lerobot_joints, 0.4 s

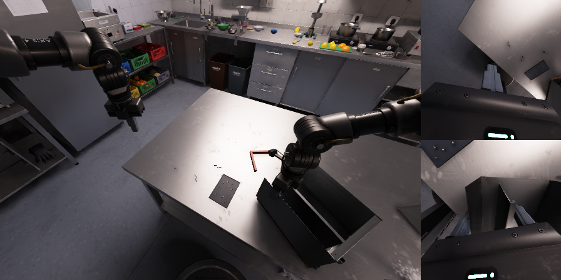R joints 98 38 -123 123 -62 -10 -52, 415 -266 912, 0 0 -100, 68 -73 0, 79. L joints 113 29 -120 84 -74 22 -37, 591 290 1071, -1 0 -100, 0 -100 0, 0. Torso joints 798. Base. Camera 131 1 1493, 68 0 -73, -1 -100 0
{"right_j1.pos": 97.7, "right_j2.pos": 37.8, "right_j3.pos": -123.4, "right_j4.pos": 123.3, "right_j5.pos": -62.0, "right_j6.pos": -10.1, "right_j7.pos": -52.1, "right_grip.pos": 72, "left_j1.pos": 112.8, "left_j2.pos": 28.9, "left_j3.pos": -119.8, "left_j4.pos": 84.2, "left_j5.pos": -73.7, "left_j6.pos": 21.8, "left_j7.pos": -36.8, "left_grip.pos": 0, "t1.pos": 797.6, "forward.pos": 0.0, "left.pos": 0.0, "turn_left.pos": 0.0}

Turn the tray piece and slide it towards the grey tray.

{"right_j1.pos": 97.9, "right_j2.pos": 37.6, "right_j3.pos": -123.6, "right_j4.pos": 123.6, "right_j5.pos": -62.5, "right_j6.pos": -10.1, "right_j7.pos": -53.6, "right_grip.pos": 93, "left_j1.pos": 112.7, "left_j2.pos": 28.9, "left_j3.pos": -119.8, "left_j4.pos": 84.1, "left_j5.pos": -73.7, "left_j6.pos": 21.9, "left_j7.pos": -36.9, "left_grip.pos": 0, "t1.pos": 797.6, "forward.pos": 0.0, "left.pos": 0.0, "turn_left.pos": 0.0}
